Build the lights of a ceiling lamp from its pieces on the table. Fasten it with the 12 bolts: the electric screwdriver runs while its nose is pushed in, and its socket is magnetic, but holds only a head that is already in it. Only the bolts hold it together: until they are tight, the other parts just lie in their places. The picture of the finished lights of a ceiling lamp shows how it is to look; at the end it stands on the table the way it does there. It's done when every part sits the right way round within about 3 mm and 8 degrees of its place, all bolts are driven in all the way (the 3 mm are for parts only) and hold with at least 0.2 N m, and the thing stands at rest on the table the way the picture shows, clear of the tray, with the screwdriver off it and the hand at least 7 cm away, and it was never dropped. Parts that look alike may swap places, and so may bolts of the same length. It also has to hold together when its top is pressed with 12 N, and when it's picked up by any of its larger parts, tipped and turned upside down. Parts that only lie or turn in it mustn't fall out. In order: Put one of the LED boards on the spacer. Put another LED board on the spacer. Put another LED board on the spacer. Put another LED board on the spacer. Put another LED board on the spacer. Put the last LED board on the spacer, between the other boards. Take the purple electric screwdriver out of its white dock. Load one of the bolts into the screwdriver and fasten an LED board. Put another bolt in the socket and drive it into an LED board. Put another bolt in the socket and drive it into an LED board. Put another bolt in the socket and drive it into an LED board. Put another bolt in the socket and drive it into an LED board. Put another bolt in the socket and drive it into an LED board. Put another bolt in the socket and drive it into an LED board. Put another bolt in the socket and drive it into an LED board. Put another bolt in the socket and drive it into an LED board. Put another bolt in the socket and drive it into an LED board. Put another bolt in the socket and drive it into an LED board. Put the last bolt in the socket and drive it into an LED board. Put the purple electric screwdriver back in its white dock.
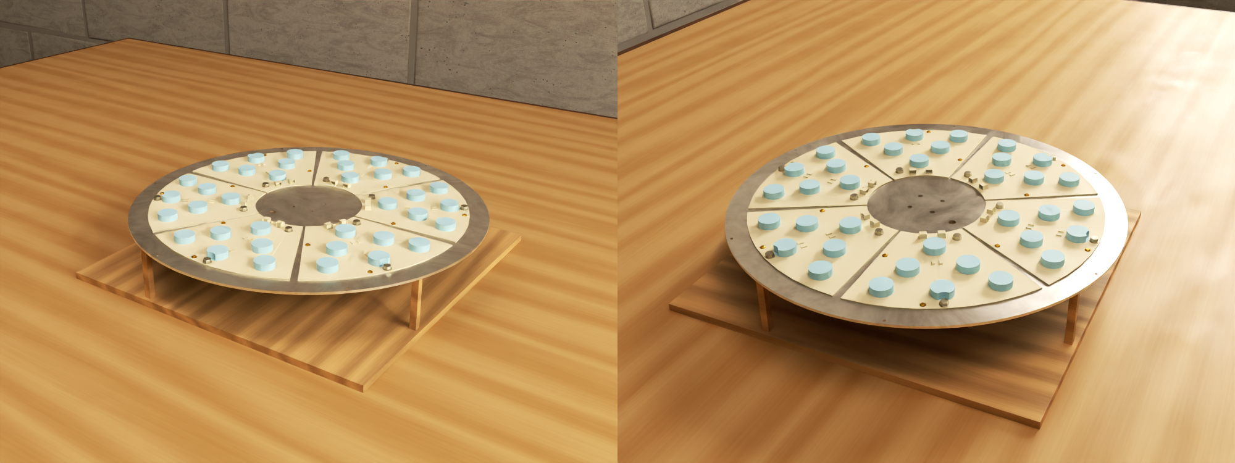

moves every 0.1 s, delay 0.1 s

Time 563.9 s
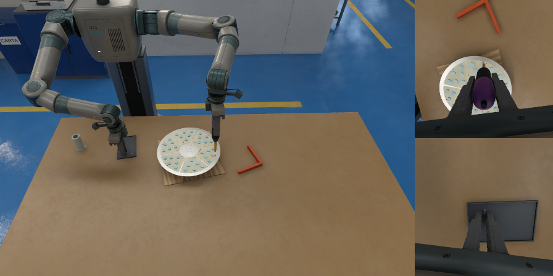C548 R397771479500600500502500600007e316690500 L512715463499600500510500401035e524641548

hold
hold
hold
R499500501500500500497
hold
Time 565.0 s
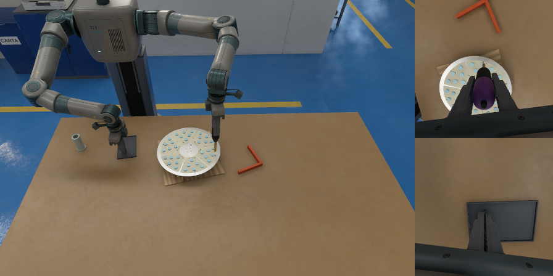C548 R397771479500600499502501600002e316690500 L512715463499600500510500401035e524641548

R499490500
R499489500
R499491500
hold
hold
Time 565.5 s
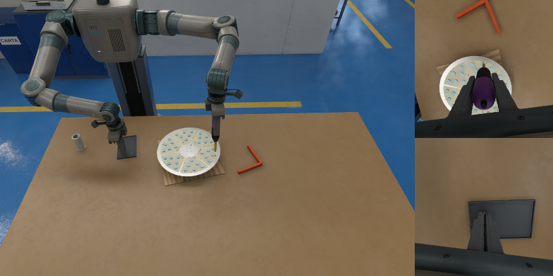C548 R397768479500600499502501600002e316688500 L512715463499600500510500401035e524641548

hold
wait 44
R500495502500498499500 L496496502
R501489503499493498500 L491494504
R503483504496485497500 L483492506
R507481507493475495500 L472491507501500501500
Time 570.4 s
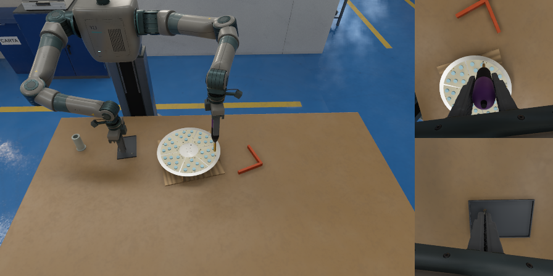C548 R398766479501600499499501600002e315687500 L512715463499600500510500401035e524641548

R511481509490467494500e493487497 L463490506502500502500
R514483509489463495500 L455490505504501504500
R514485508488461496500 L452489503506501506500e484494480
R513488508487461496500 L452489501508502507500
R512490508485462497500 L453489500509502508500
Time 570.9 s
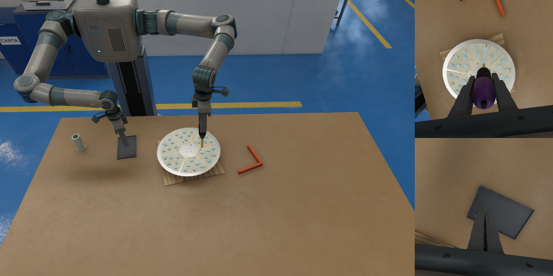C548 R403759482511599487453516587002e312681498 L496712465495600504510504401035e521639545

R511492507484463498500 L454490499509502509500
R511492506483463500500e497487498 L454492499509502509500e477501472
R510493506483463501500 L455493499509502510500
R511492505482463502500 L455493498510502510500
R510493504481464503500 L454493498510501510500
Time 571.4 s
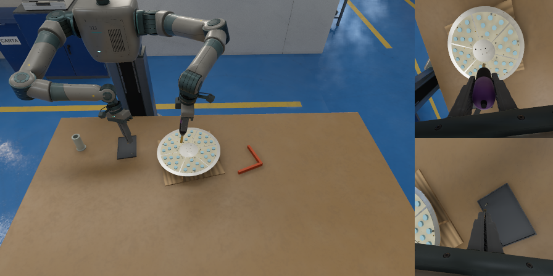C548 R408755484524593473415533541002e309677498 L476708465482597519505520402035e512639534

R511493504479465503500 L453494498510502510500e471507471
R511494504478466504500 L453495499509502510500
R512493503477466506500 L453496500508502509500
R512492502477467507500 L453497502508501508500
R514491502476468508500 L455500504507501508500e476511480
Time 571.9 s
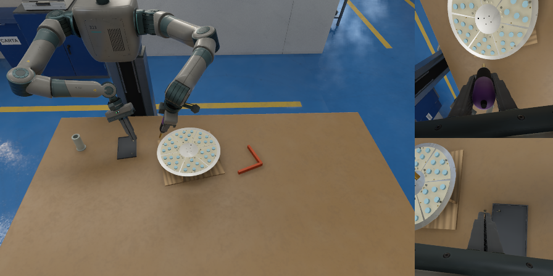C548 R413753485535585461407530480002e310671497 L456707464469589534498535406035e501642523

R516490502475469509500 L458504506506501507500
R517490502478474508500 L465509508505501505500
R516490503484481506500 L475512509503500503500
R511492503490489503500 L484513509502500502500
R506495503 L491511507
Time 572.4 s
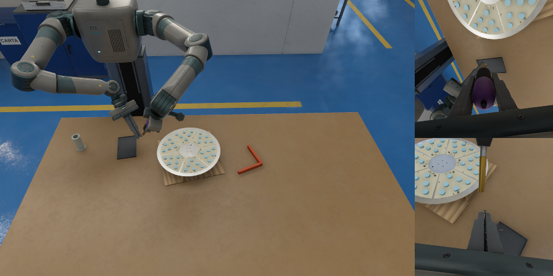C548 R420749485544575451423504436002e317663496 L439710466462583542493543410035e494647518

L494507505
R499498501500500500500
R499499501
L499498502
hold
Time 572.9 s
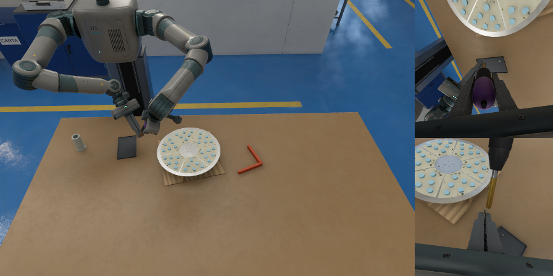C548 R422748486546574450426500433002e319662496 L437714468461582543493543410035e495649518

R499499501
hold
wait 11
R498497500
R497494499499500500500
R497493498
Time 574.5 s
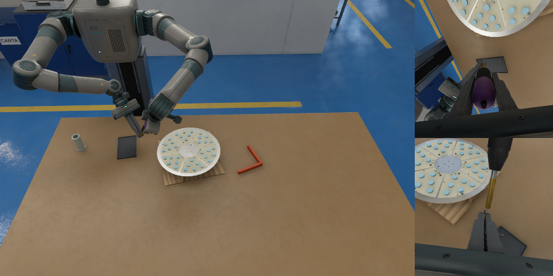C548 R422748485545574450426500433002e319662496 L437714468461582543493543410035e495649518

R497494499
hold
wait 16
R499498501
hold
R500497500
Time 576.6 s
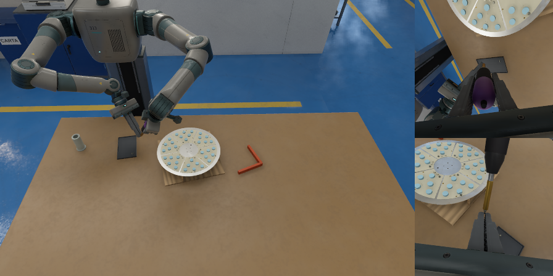C548 R421746485545573449426500433002e318661496 L437714468461582543493543410035e495649518

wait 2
R499498501
hold
R499497500
R500498500
hold
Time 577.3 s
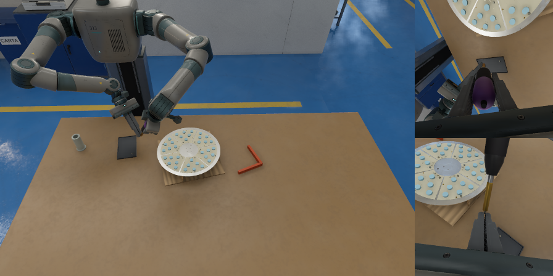C548 R422746484545573449426500433002e318660496 L437714468461582543493543410035e495649518

hold
hold
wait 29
R499499501500500500515
R499499501500500500510
hold
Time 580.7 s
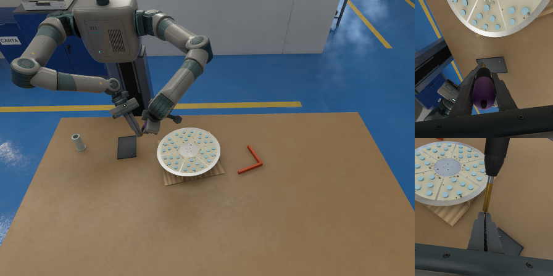C548 R422746484545573450426500433003e318660496 L437714468462582542493543410035e495649518

hold
R497499503 L501495500
R494499506501501499500 L506491499
R490501508506506498500 L514488499499500499500e501494501
R487505507514515495500 L523489502498500498500
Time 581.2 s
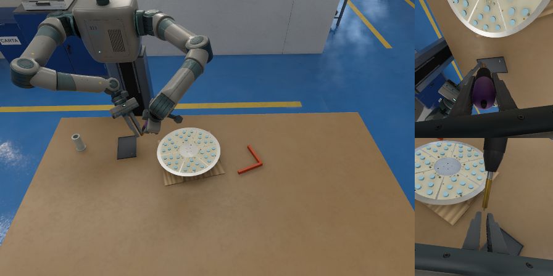C548 R421746485545574450425501434012e318660496 L438713468461582543493543410035e495649518

R487509503520523493503 L532491508496500496500
R489513500523528492500 L540495515494500495500e527490523
R491513497524530493497 L544495519492500493500
R493512496523531494500 L545495522491500492500
R493511495523532495500 L544495524490500491500
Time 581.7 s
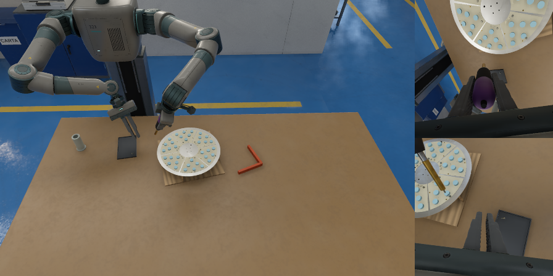C548 R416751485537584459408525470010e313667497 L454711472468588535496536407035e505644526

R493510495522533495500 L544496525490500490500e532491539
R493510495521534496500 L543498526489500490500
R494509496519534497500e508515501 L543500525489500490500
R494509496518534499500 L544501525490500490500e528500541
R494510496517535500500 L545502525490500490500
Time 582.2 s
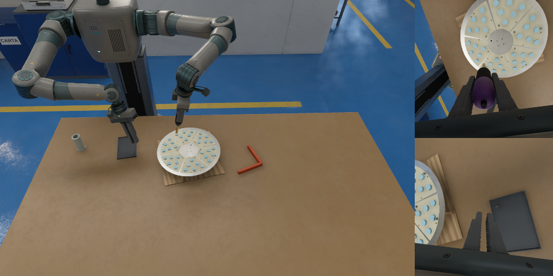C548 R414756483525593473410532528010e314675497 L474711482482597518500519402035e521641545

R494510496517536501500 L547502526490500490500
R493511496516536502500 L547503526491500491500
R494509496515536503500 L545503524492500492500
R494510497514537504500 L542507521493500493500e517512538
R494512495512537505500 L535512517495500495500
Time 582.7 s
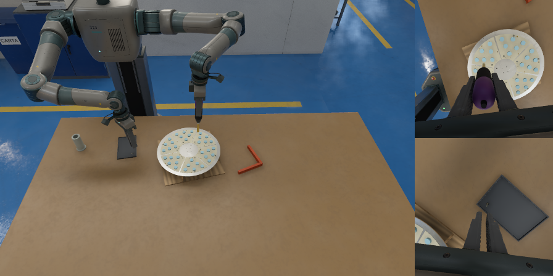C548 R411761481512599487439517578010e319680498 L495713492495600503502504400035e534644565

R494515495511537506500 L526515512497500497500
R494516494509531506500 L515516507
R494515495506520504500 L506513503
R495511496502510502500 L501508502
R497505498500503501500
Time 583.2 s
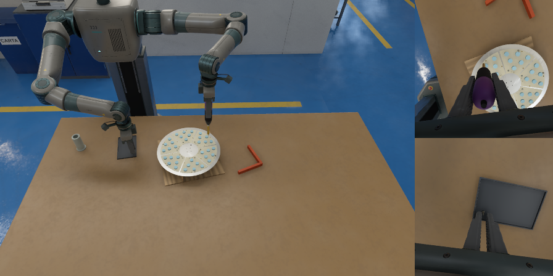C548 R409768478501600500480501598010e327686500 L505721496499600500502500400035e538649575

hold
hold
hold
hold
hold
hold
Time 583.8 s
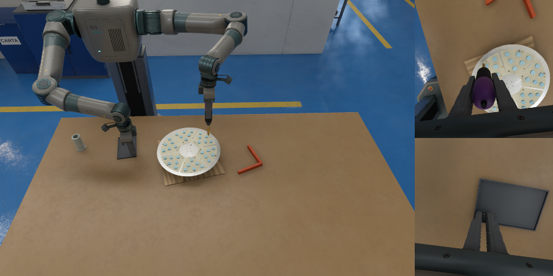C548 R409769478500600499481501598010e328687500 L505721496499600500502500400035e538649575

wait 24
R499500501 L499498501
R499503501500501500500 L499499501
R499504501
R499505500 L499499501
L499499502
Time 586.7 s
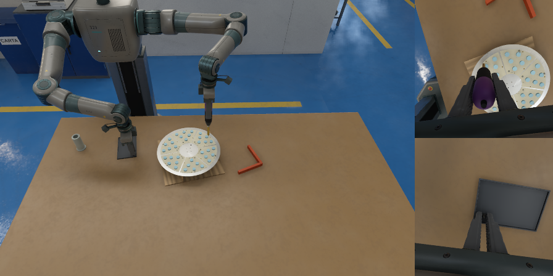C548 R409770478500600499482501598010e328688500 L505722496499600500502500400035e538649575

R498502501 L499500502
L499500502
R498500501 L499500501
R499500500 L499500501
R499501501
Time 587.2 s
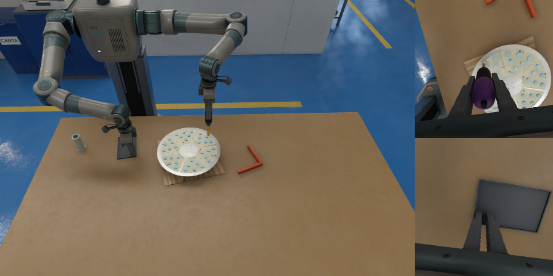C548 R409771478500600499482501598010e328688501 L505723496499600500502500400035e538649575

L499499502
hold
hold
R499500501
hold
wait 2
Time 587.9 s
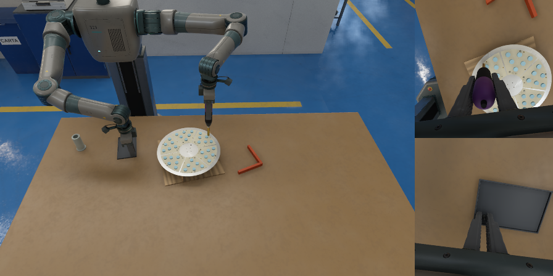C548 R409771478500600499482501598010e328688501 L505723496499600500502500400035e538650575

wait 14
R499500501500500500497
hold
R499500502500500500497
hold
hold
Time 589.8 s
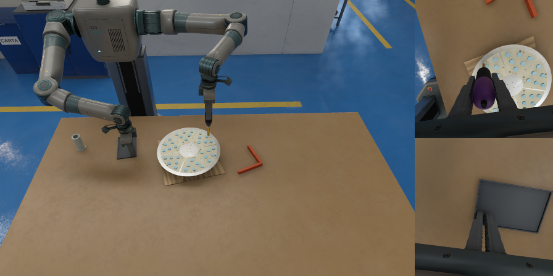C548 R409771478500600499482501598006e328688501 L505723496499600500502500400035e538650575

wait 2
L499501500
L499504500
R499500501 L499505500
L499506501
L499506501
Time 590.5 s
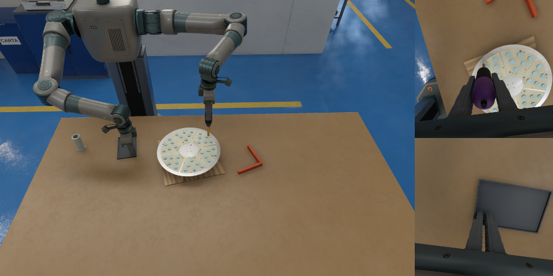C548 R409771478500600499482501598006e328689501 L505724496499600500502500400035e538650575

R498500501
R496498501 L499505501
R492496501
R488496501
R485497501e486496497 L499506501
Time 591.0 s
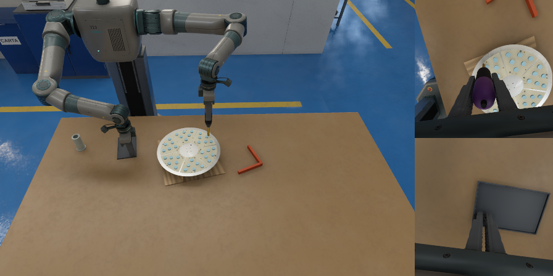C548 R407771478500600499482501598006e327688501 L505725496499600500502500400035e538650574

R487500501 Le499499499
R492502500
R497502501 L499506501
R499500500500500500505
hold
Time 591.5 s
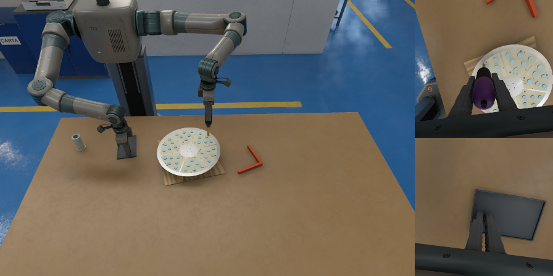C548 R403771478500600499482501598006e323688500 L505725496500600500502500400035e537649574

hold
hold
hold
hold
L499506501
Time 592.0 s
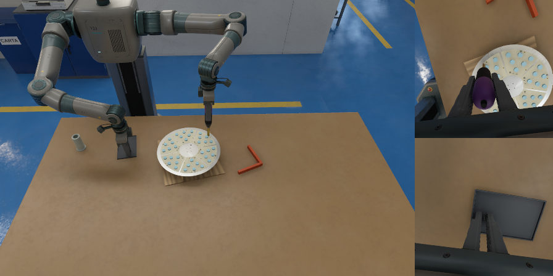C548 R403771478500600499482501598011e323688500 L505725496499600500502500400035e537649574

hold
hold
L499505501
hold
hold
